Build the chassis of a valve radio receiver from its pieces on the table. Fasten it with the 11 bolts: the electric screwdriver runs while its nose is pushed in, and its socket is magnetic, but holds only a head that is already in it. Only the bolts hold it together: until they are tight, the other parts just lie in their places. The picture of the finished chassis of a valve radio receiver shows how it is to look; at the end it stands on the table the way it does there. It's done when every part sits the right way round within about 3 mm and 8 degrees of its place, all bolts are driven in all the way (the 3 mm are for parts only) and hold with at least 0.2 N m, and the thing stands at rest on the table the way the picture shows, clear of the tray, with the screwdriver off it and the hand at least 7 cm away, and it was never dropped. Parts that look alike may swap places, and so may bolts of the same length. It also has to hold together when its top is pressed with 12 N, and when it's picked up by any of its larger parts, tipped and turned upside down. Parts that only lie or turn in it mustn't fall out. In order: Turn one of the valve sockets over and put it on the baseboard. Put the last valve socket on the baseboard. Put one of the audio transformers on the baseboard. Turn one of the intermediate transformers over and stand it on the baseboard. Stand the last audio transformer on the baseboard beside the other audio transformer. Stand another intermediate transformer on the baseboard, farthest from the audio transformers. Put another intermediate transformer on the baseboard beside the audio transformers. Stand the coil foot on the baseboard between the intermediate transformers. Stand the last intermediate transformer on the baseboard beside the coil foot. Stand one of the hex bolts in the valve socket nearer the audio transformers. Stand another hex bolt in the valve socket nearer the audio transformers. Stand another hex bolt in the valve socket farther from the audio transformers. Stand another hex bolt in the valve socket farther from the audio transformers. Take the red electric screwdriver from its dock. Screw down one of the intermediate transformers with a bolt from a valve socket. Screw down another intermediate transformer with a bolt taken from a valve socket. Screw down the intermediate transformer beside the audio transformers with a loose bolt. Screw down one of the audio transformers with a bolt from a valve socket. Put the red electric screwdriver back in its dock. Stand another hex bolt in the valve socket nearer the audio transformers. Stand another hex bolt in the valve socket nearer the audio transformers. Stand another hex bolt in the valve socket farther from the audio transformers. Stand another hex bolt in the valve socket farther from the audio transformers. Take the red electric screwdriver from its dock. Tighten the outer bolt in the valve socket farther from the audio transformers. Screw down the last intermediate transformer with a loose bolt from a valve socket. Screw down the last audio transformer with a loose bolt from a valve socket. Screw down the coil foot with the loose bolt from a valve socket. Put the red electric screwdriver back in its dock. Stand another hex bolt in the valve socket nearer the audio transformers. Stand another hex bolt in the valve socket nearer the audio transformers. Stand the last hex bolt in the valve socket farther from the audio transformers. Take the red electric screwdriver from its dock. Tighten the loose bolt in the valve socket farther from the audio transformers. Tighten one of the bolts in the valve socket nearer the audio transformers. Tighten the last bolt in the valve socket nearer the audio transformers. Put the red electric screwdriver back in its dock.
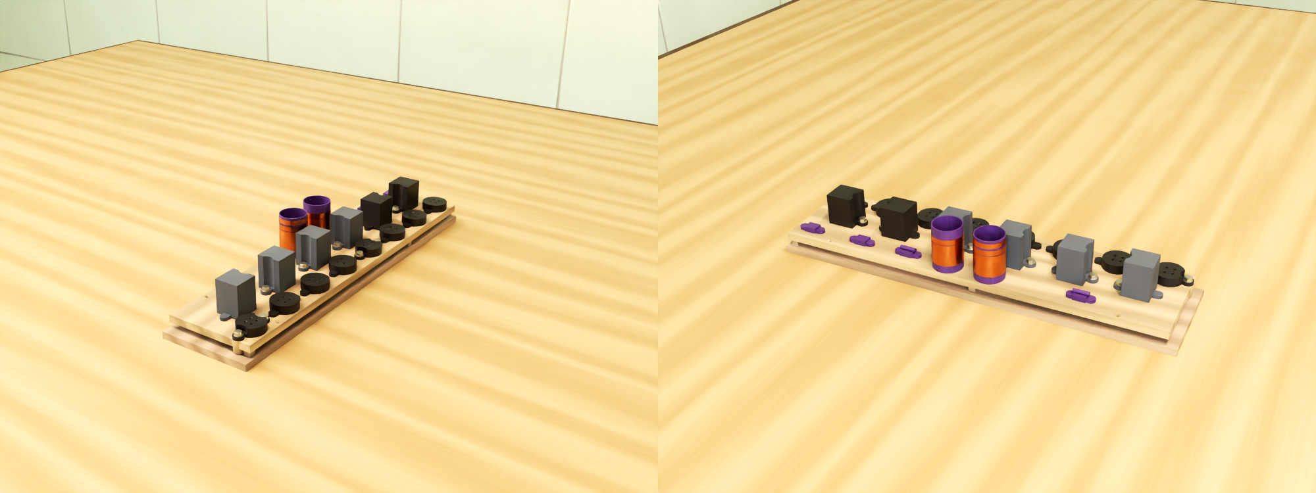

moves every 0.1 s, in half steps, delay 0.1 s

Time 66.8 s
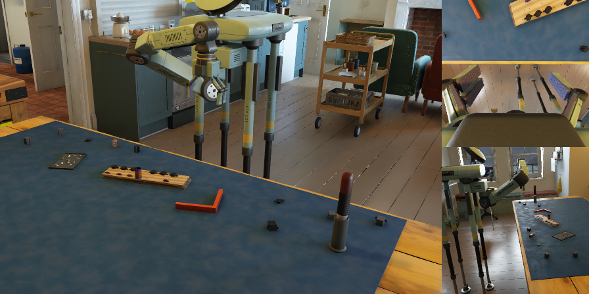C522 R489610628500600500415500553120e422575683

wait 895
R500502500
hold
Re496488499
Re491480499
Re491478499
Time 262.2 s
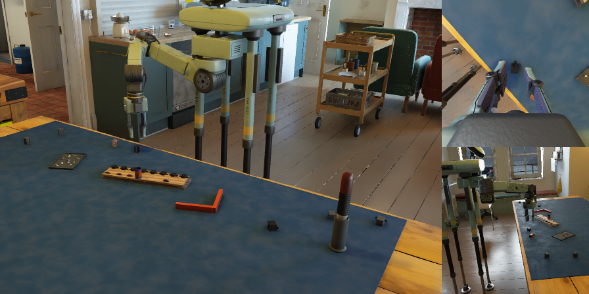C522 R418657671500600500408500460034e414580758

R492538523502512499500e501520518
R499542509
R500538500500500500500
R501528498
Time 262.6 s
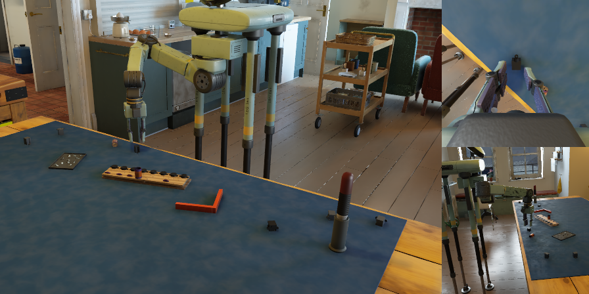C522 R416665675500600501406501467034e416584763

R499514498
R500504500
hold
hold
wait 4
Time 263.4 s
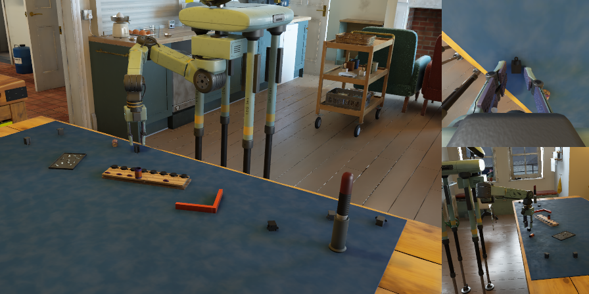C522 R416667675500600501406500467034e415585763

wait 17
R500504500
R499512498
R499520496500498500500
R499522496
R500520500
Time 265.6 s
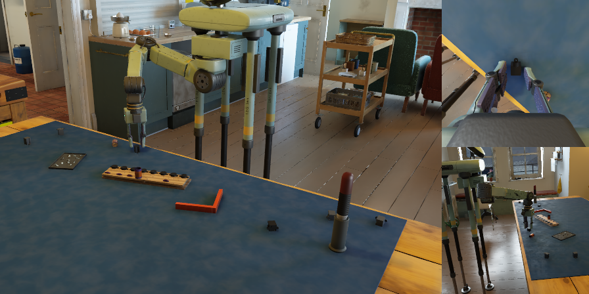C522 R416670675500600501406500467034e414586762

R500512500
hold
hold
R500500500500500500477
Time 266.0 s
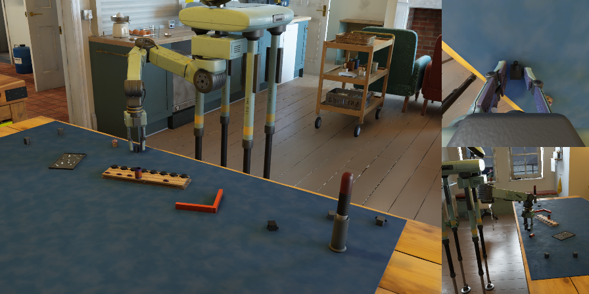C522 R416673674500600501406500466034e414588761

hold
hold
hold
hold
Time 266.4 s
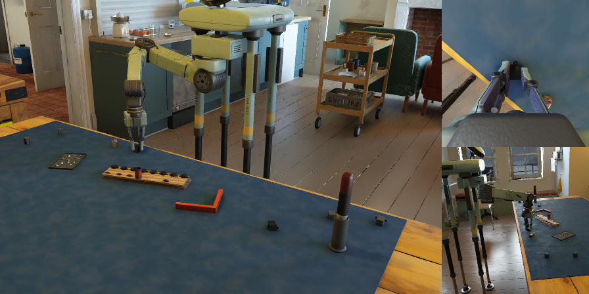C522 R416673674500600501406500466020e414588761

hold
hold
hold
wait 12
R501490502
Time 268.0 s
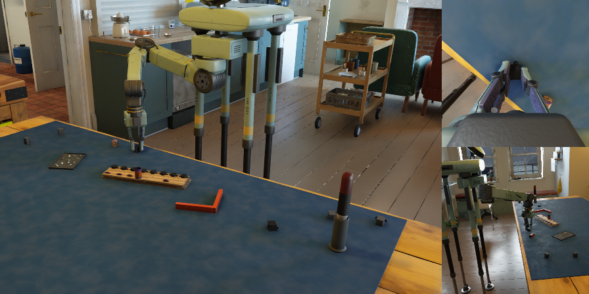C522 R416673674500600501406500466020e414588761

R501474502
R499452496500498500500
R496430489500496500500
R491436465500486500500
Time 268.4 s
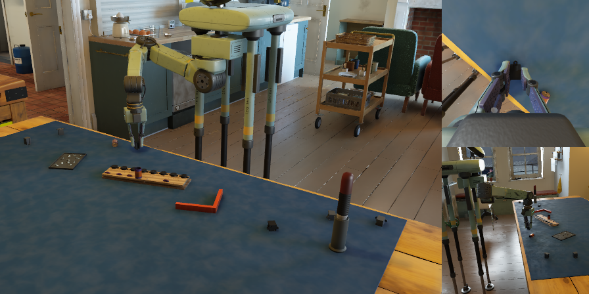C522 R416667674500600500406500466020e415585762

R488460433500470500500
R486486412500460500500
R487496408500454500500e460520412
R488500412498454501500
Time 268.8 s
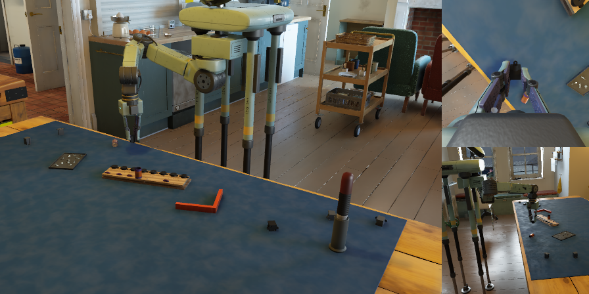C522 R414657662500600501414501448020e411582751

R485500410498456501500
R483498409499456502500
R480496406499454502500
R480496408498456501500
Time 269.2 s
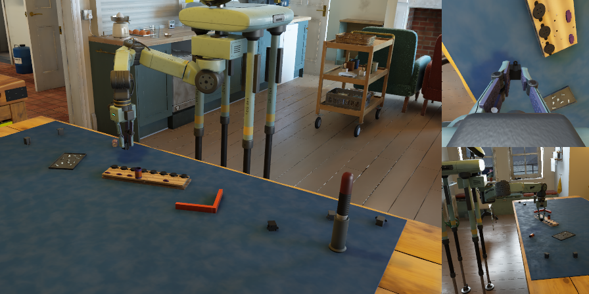C522 R411657642500600501437501422020e405586731

R483498409498456501500
R487504422499460502500
R490510438499468502500
R491522457498480501500
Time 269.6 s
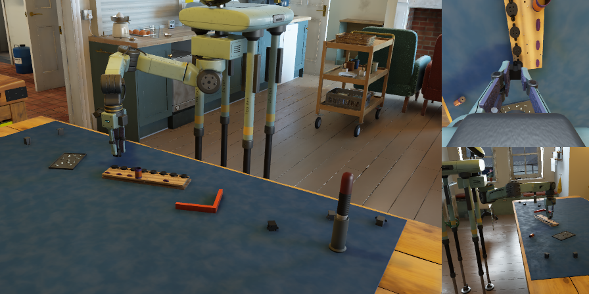C522 R407657623500600501465501406020e403590713

R495536478498490501500
R500540492
R501534498
R502522499
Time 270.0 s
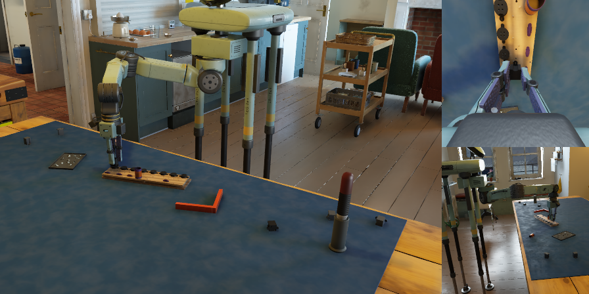C522 R406663617500600500475500403020e403594707

hold
hold
R500500500
hold
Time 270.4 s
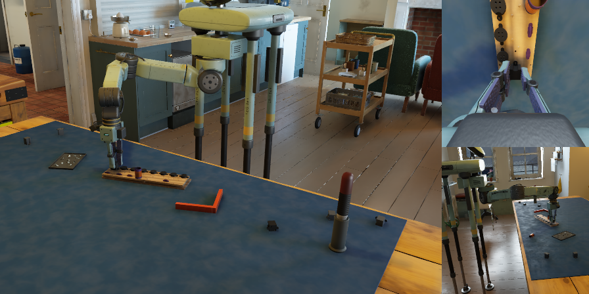C522 R406666617500600500475500403020e403595706

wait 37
R501502502
R501504502
R500504500
R499504498
R501504498
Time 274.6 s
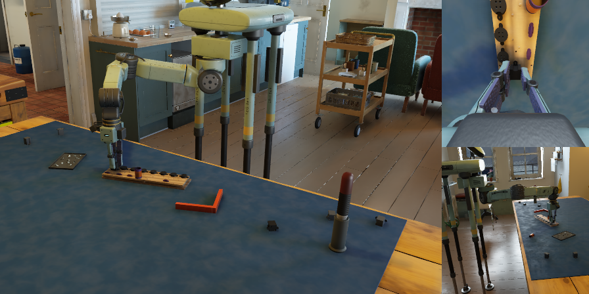C522 R406667617500600500475500403020e403596707

hold
R500502500
R500504500
R500504500
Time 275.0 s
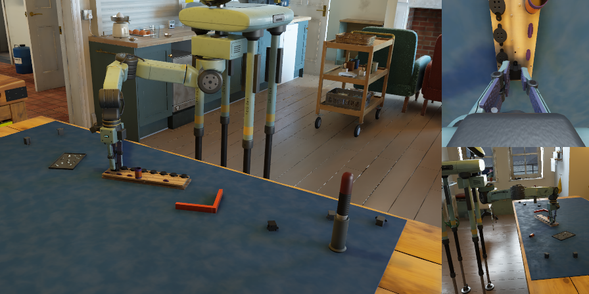C522 R406668616500600500475500403020e403596706

R501504502
hold
R501502502
hold
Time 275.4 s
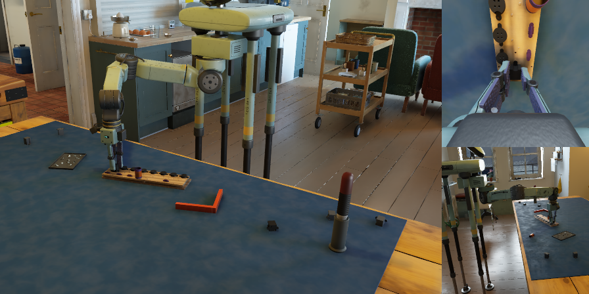C522 R406668617499600500475500403020e403596706

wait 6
R500500500502500499515
R498500501502500499505
hold
hold
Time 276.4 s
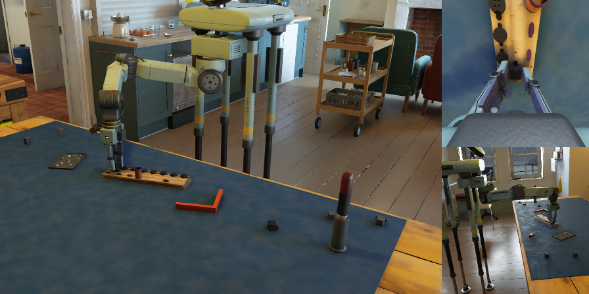C522 R406668617500600500475500403025e403596706

R500498500
R500486500
R502474499
R499470498
R499472498
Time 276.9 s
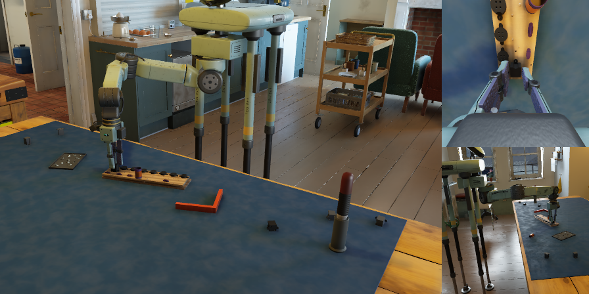C522 R406665617500600500475500403025e403595706

R500482500
R500494500
hold
hold
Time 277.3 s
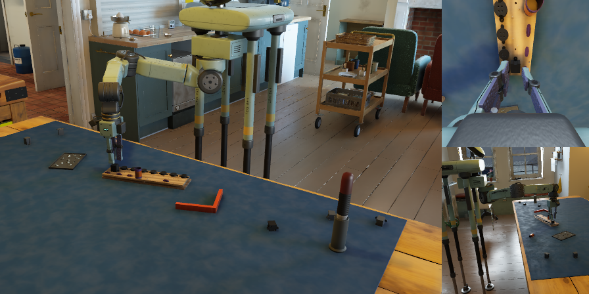C522 R406662616500600500475500403025e403593706

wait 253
R500498500
R498486501
R497472503500500500509
R486458510499508502500e500484515
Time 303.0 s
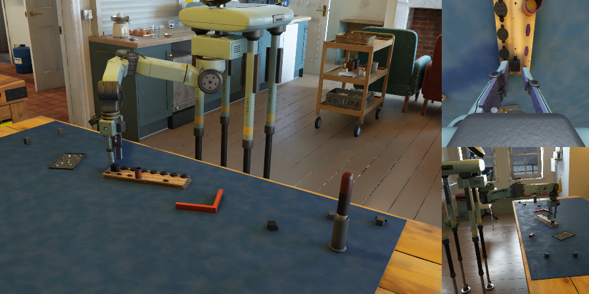C522 R406660617500600500475500403025e404592706

R470452519497518505500
R447466537494532508500
R427486554492542509500
R416498561492548509500
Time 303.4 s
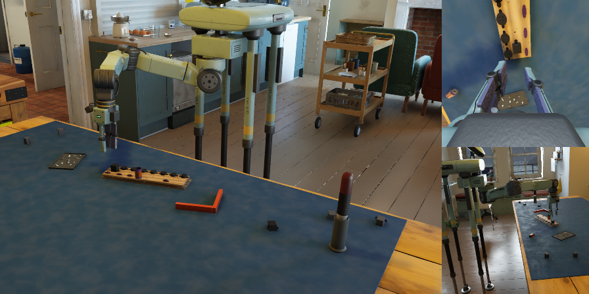C522 R397652623495600498458496409034e404588712

R414500560490548509500
R417502557488548510500
R418502554488548508500
R419502556485548507500
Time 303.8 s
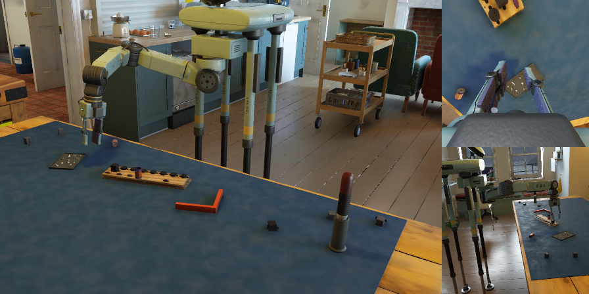C522 R377652637486599492426484434034e404586730

R420502560486548509500
R424502565485548507500
R424500567483548507500e510512562
R426498573481550506500
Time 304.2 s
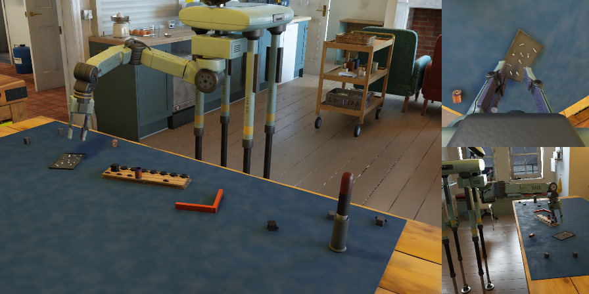C522 R362652649479597488410476463034e406587739

R431496575481548506500
R438498578478548505500
R443498580476548505500
R449500585478546505500
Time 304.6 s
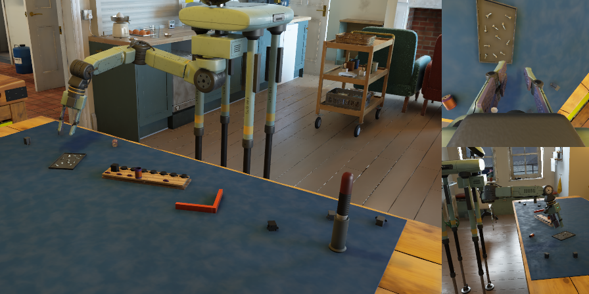C522 R347652665470594483405470502034e409589753

R454500589478546503500
R469500568482534501500
R479500546488522502500
R486500529490516501500e510528524
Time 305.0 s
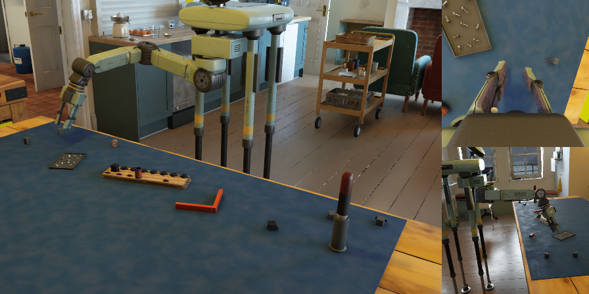C522 R338651683462590479411471535034e416593768

R485500527492516500500e501596525
R485500532492516500500e499642517
R482502543487520500500e506656506
R477502561484528501500e517664495
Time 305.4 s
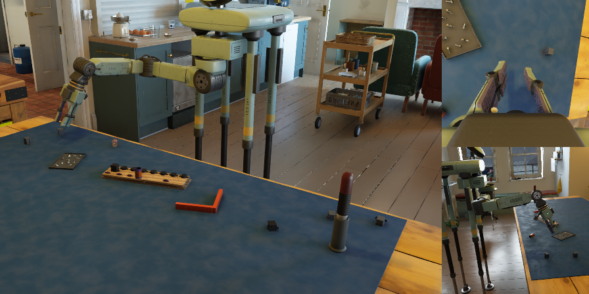C522 R336651689460589477415474546034e416609772

R471500578479534500500e526654482
R467500590475538499500e531630472
R464506595475540499500e528608468
R465506592475540499500e521588464
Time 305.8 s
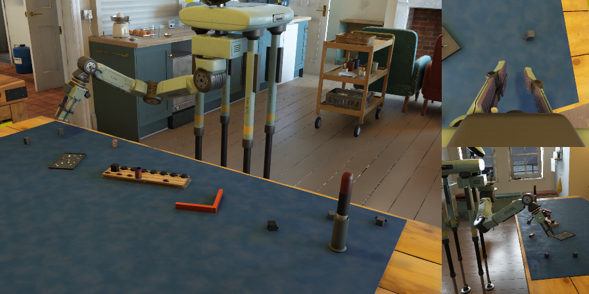C522 R329651706454584473430484570034e421641769

R471506582477536499500e516568464
R480520558483526499500e515548474
R488534535489516499500
R493542517494508500500
